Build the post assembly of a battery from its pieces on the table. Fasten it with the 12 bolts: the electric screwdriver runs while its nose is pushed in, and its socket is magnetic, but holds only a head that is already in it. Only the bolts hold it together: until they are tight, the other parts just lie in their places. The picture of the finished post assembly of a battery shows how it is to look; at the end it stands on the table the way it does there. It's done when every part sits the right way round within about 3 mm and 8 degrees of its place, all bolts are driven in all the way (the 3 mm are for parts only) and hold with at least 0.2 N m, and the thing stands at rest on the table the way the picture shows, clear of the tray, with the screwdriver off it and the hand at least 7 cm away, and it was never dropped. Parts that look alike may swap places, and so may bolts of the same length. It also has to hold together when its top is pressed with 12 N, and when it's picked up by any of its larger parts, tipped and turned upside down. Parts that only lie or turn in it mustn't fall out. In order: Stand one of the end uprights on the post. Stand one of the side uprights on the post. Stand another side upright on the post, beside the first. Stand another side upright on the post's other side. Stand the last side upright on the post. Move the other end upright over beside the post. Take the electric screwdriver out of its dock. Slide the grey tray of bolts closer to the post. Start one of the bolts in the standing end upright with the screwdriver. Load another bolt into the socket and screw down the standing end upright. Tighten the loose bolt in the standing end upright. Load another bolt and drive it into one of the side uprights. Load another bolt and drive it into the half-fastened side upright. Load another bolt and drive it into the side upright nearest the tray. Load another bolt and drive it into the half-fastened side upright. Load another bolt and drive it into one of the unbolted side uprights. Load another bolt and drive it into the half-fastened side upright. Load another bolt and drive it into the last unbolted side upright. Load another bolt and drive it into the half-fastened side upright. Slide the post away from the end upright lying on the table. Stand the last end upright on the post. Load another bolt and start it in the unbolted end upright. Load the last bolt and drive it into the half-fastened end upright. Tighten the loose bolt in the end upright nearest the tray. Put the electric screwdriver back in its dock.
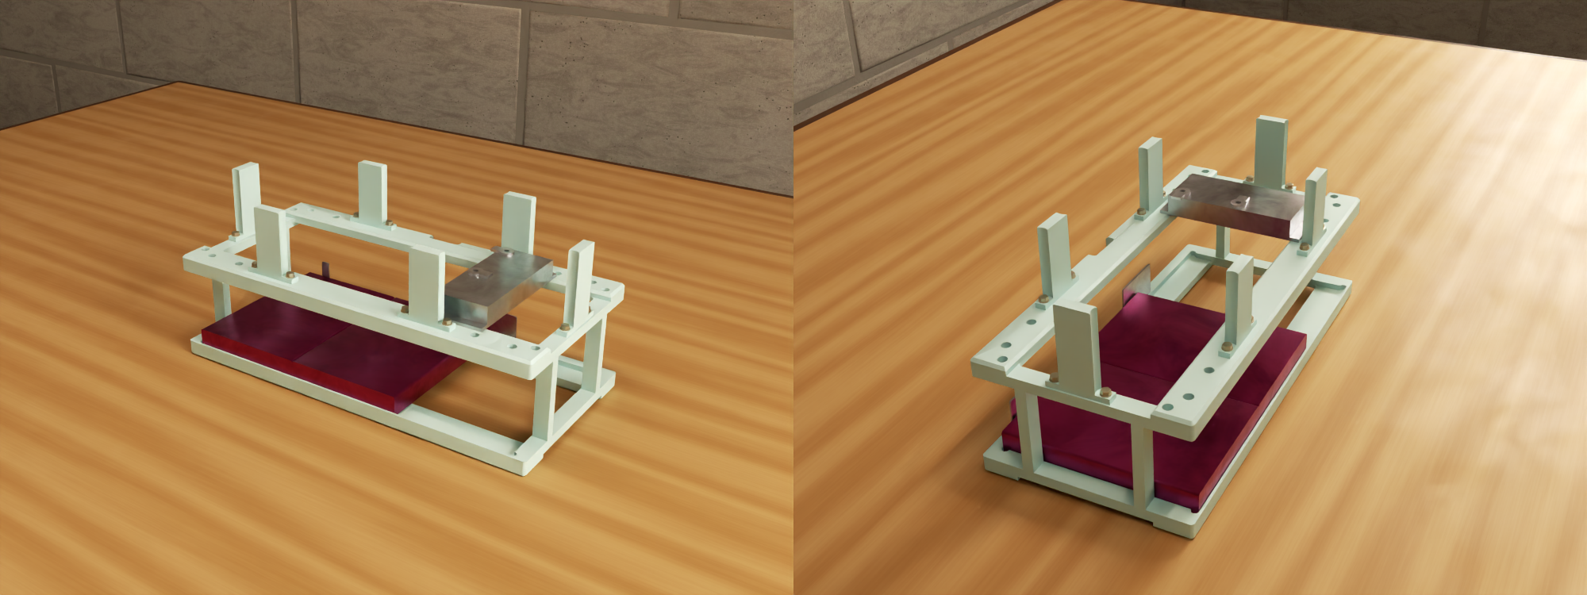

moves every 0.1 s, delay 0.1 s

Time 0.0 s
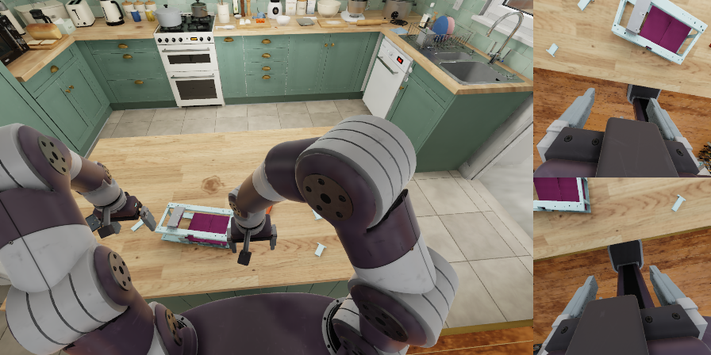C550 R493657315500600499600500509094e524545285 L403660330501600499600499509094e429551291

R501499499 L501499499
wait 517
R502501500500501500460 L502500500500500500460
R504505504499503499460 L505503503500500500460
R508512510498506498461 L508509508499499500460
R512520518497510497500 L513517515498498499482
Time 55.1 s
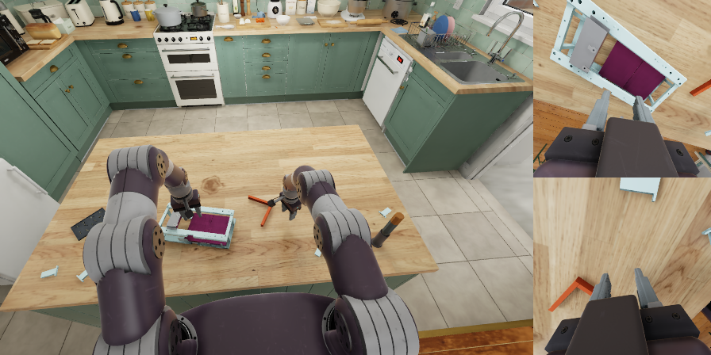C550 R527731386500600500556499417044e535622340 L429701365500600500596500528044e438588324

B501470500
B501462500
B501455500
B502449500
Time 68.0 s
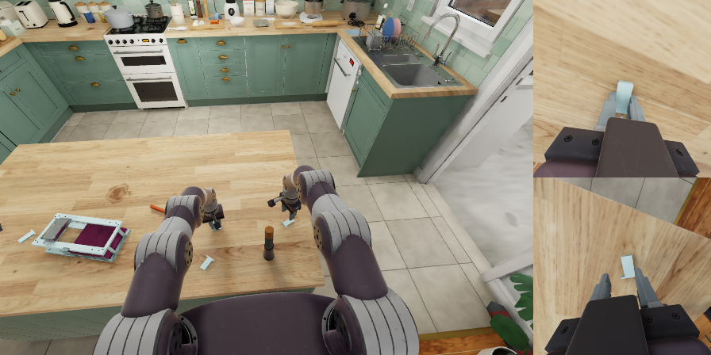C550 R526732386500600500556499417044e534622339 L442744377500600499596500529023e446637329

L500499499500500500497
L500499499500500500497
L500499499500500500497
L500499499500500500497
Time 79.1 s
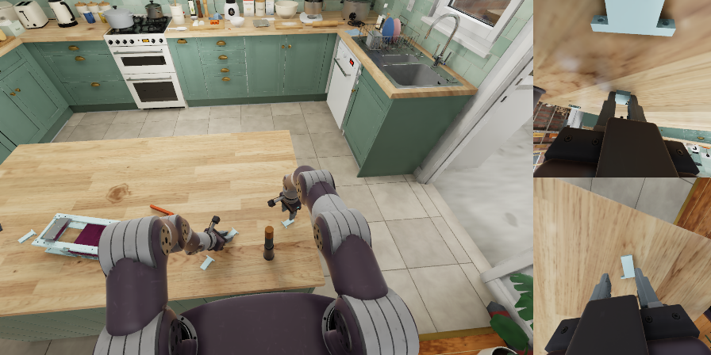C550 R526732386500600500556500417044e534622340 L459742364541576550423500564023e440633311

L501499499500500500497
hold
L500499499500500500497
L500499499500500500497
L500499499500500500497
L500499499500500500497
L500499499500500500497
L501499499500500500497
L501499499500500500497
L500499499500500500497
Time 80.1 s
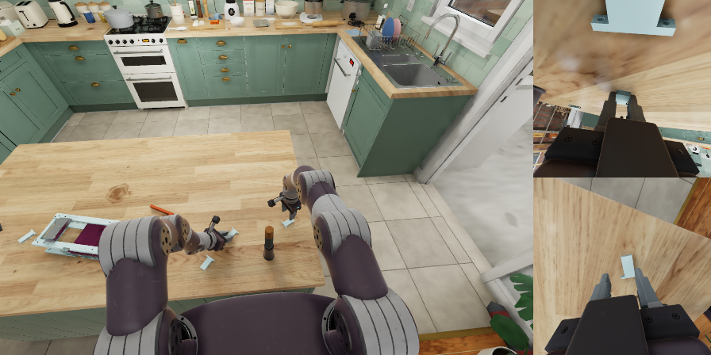C550 R526732386500600500556499417044e534622340 L460742364542576550423500564022e440633311

L500499499501500500497
L500499499501500500497
L501499499500500500497
L501499499500500500497
L500499499500500500497
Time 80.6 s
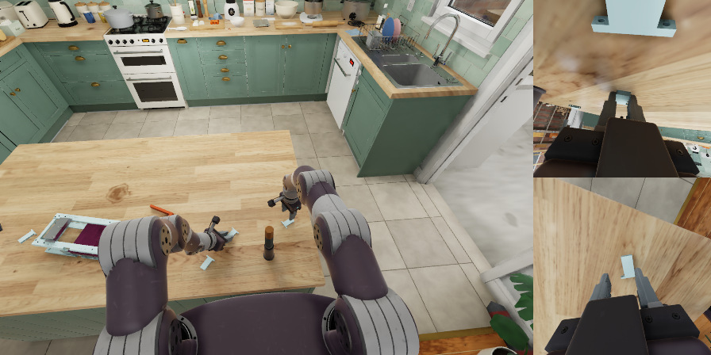C550 R526732386500600500556500417044e534622340 L460742364542576550423500564022e440633311

L500499500500500500497
L500499500500500500497
hold
hold
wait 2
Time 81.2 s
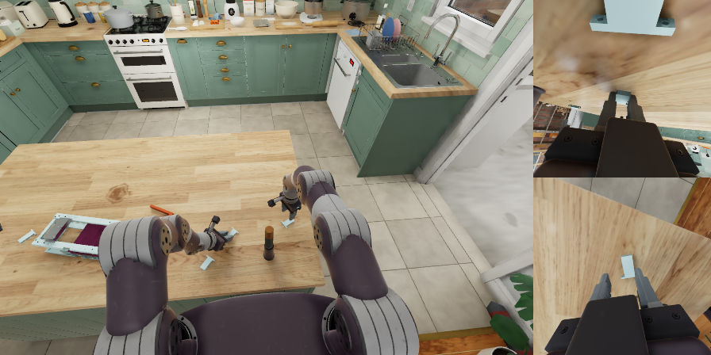C550 R526732386500600500556499417044e534622340 L460742364542576550423500564022e440633311

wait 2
L501499499500500500497
L501499499500500500497
L500499499500500500497
L500499499500500500497
L500499499500500500497
L500499499500500500497
L500499499500500500497
L501499499500500501497
L501499499500500501497
hold
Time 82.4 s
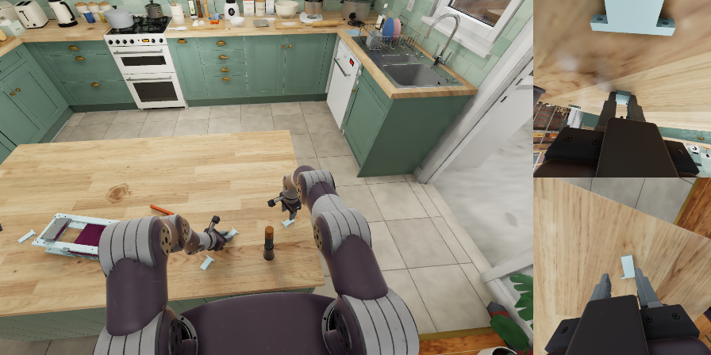C550 R526732386500600500556499417044e534622340 L460742364541576550423500564022e440633311

L500499499
hold
L500495499500500500497
L499488499500501500497
L493478498500503503497
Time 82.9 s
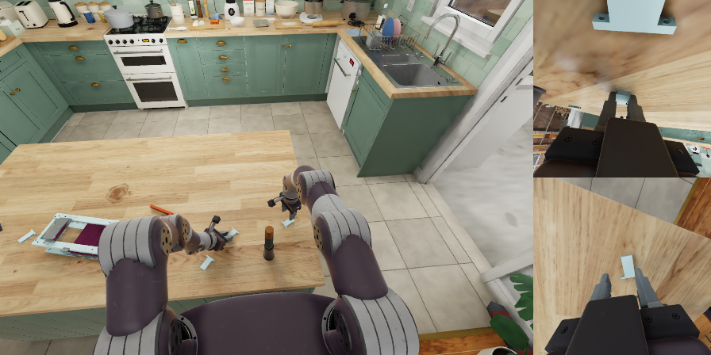C550 R526732386500600500556499417044e534622340 L460741364541577550423500564022e440632311

L485469497499506508497
L476465496499510513500
L467466496498514518500
L461467496498516521497
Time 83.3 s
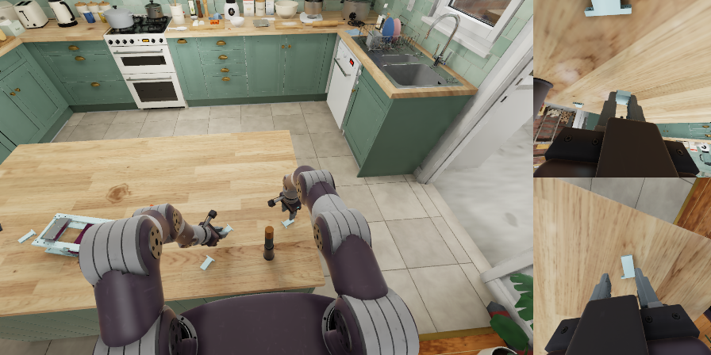C550 R526732386500600499556499417044e534622340 L453729363536581546429492570022e438618310

L460466496499516523497
L458468496499516523497
L456472496499515523497
L452481496498513523497
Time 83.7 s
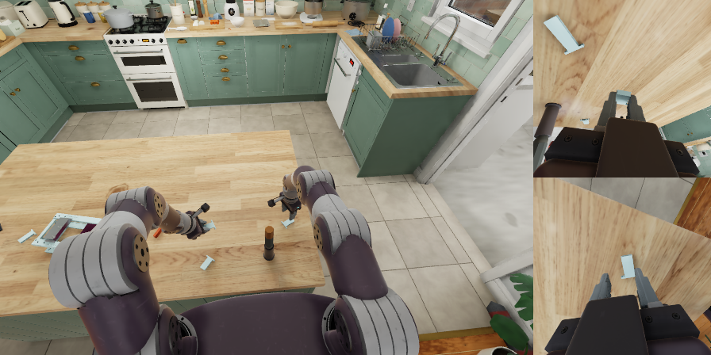C550 R526732386500600500556499417044e534622340 L436716361518591538453474584022e435601309

L448492496497511523497
L445498495497510523497
L444499495497509523497
L444499495496508523497
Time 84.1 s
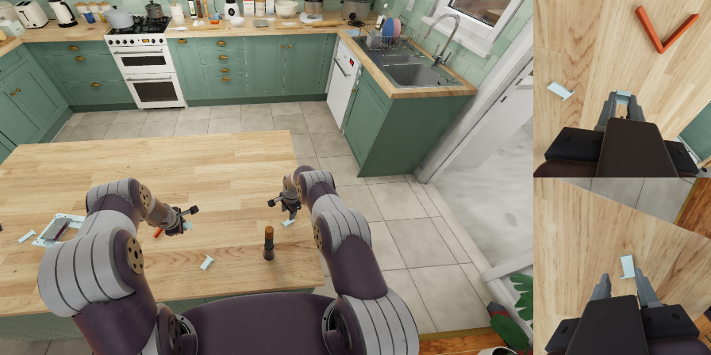C550 R526732386500600500556499417044e534622340 L414711359494594534479465591022e430596308

L444499495495507522497
L445498495494506522497
L446497495494506522497
L446497494493505521497
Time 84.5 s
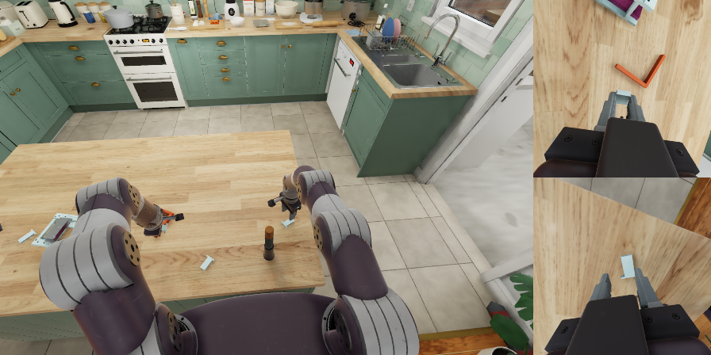C550 R527731386500600500556500417044e534622340 L390711357468590530500469595022e423598311

L445496494492503521497e486516505
L445496494491502521497
L446496493491500520497
L449495493492499518497
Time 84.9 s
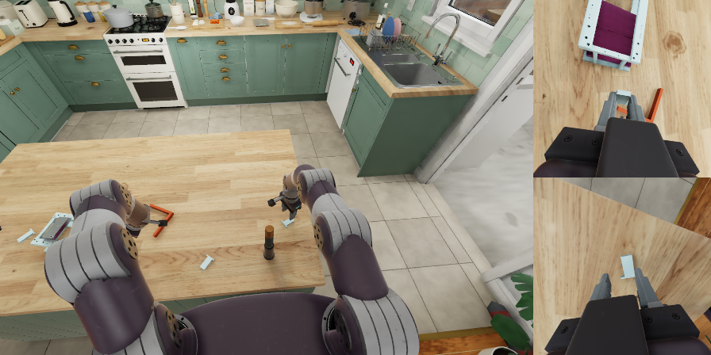C550 R527730386500600500556499417044e534621340 L366709355444580522514483597022e417603312

L453496494492498517497
L465496495494497513497
L479496496496498509497
L490496498498499505500
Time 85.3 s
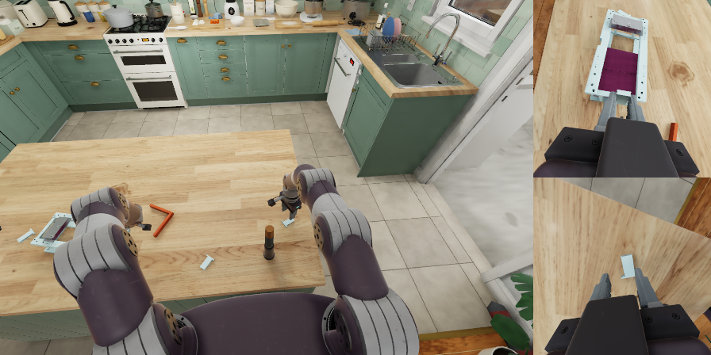C550 R527730386500600500556500417044e534621340 L346709353427568512514497599022e411612314

L497498499
hold
hold
hold
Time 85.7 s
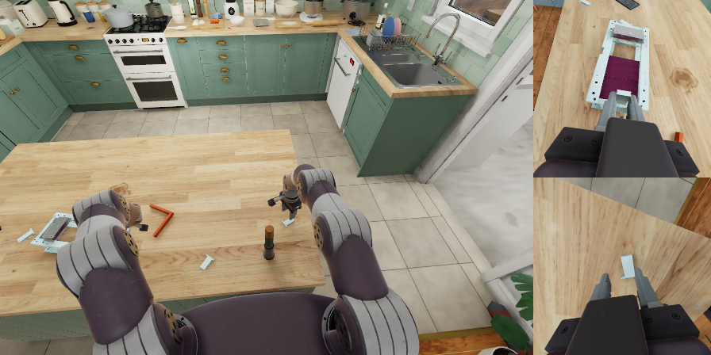C550 R527730386500600500556499417044e534621340 L343708353424565510513500599022e410614314

hold
hold
hold
hold
L500498499
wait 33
L502500499
L502501498
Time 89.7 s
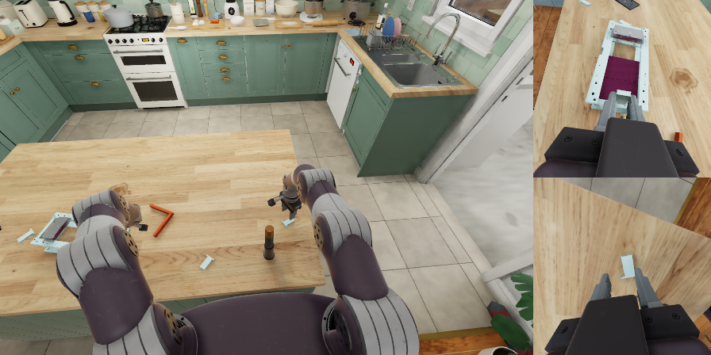C550 R527730386500600500556499417044e534621340 L343708353424565510513499599022e410614314

L502502497500500501500
L501503497
L501504498
L502504499
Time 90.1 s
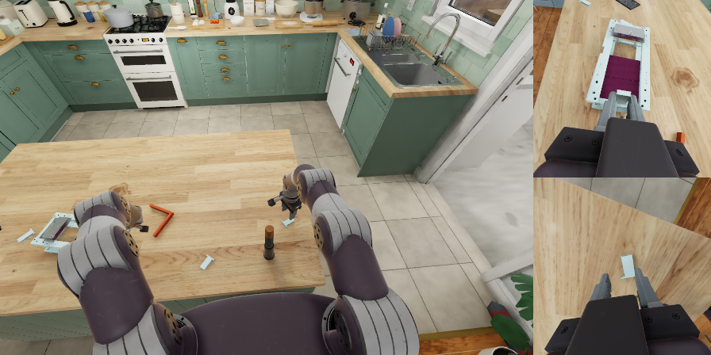C550 R527730386500600500556499417044e534621340 L343709352424564510513500599022e410615314

L502504499
L501502499
L501501499
L501500499
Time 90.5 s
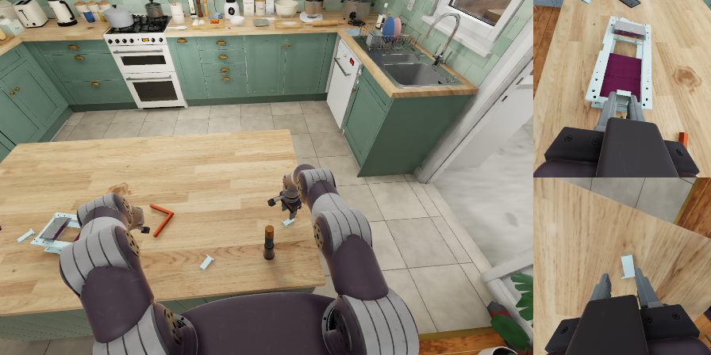C550 R527730386500600500556499417044e534621340 L344712352424564510513500599022e410617314

L501500499
L501500499
L501500499
hold
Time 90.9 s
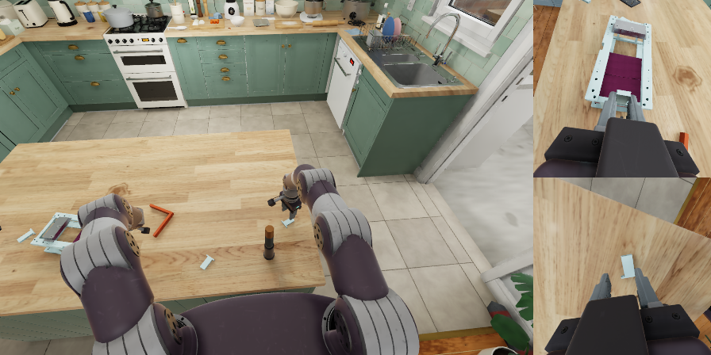C550 R527730386500600500556499417044e534621340 L343712352424564510513500599022e410618314

L501499499
L501500499
hold
L501498499
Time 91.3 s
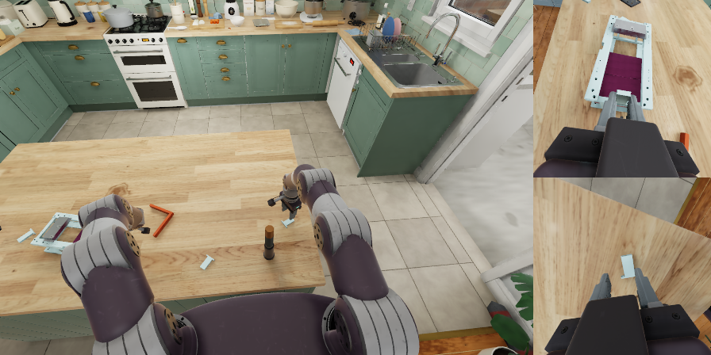C550 R527730386500600500556499417044e534621340 L343713352424564510513500599022e410618314

hold
hold
hold
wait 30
L501499498500500500514
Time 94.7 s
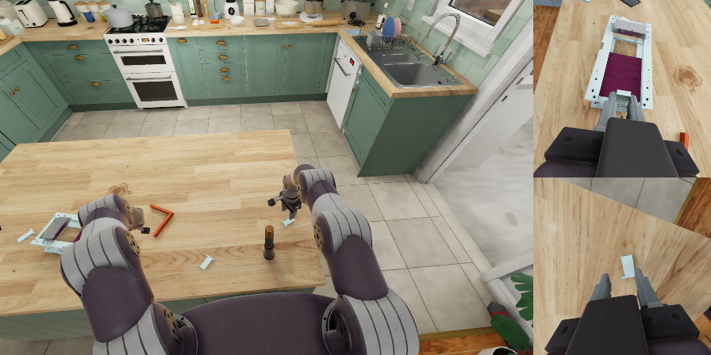C550 R527730386500600500556499417044e534621340 L343713352424564510513500599022e410618314

R500504496 L501499498500500500511
R500511493
R500516491 L505495499
R500516491 L510491498500500500511
